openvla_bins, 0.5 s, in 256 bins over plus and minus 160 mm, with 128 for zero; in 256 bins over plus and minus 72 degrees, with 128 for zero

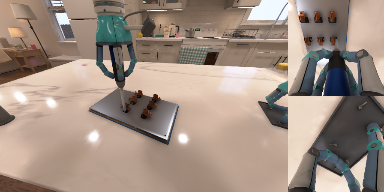R 526 52 375, 0 84 55, -77 -35 53, 0, tips 0 -5 110, 80 0 120, 0 6 110, -78 0 121. L -69 -63 273, 0 83 56, 33 53 -78, 24, tips 0 19 122, 18 0 122, 0 -18 121, -19 0 122. Base. Camera 262, 0 -83 -56

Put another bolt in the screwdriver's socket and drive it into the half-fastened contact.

128 128 128 128 128 128 0 128 128 128 126 128 129 128 128 128 129 128 129 128 127 129 128 128 128 18 128 128 128 128 128 128 128 128 128 128 128 128 128 128 128
